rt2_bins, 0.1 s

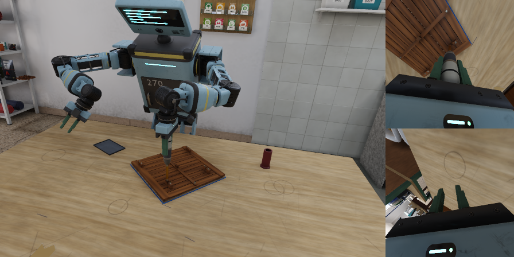R 491 -352 135, 46 -45 -77, -24 77 -59, 28. L 606 198 178, 0 0 -100, 100 -2 0, 31. Base. Camera 1394 477 646, -89 -21 -41, -24 97 4

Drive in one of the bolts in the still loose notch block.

0 128 128 128 128 128 128 190 128 128 127 128 128 128 255 128 128 128
